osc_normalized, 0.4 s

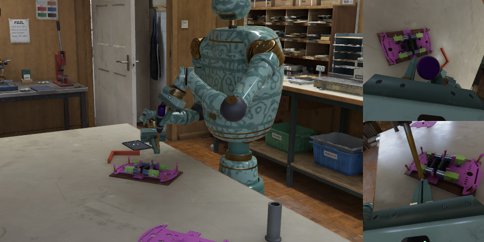R 398 -53 70, 22 84 -50, 97 -26 0, 2. L 423 24 222, 45 -25 -86, 20 -91 37, 31. Base. Camera 1201 1593 626, -48 -85 -23, -87 49 1

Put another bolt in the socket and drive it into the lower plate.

[0.003, 0.000, 0.003, 0.000, 0.000, 0.000, 1.00, -0.003, -0.017, -0.036, 0.000, 0.000, 0.000, 0.61, 0.000, 0.000, 0.000]
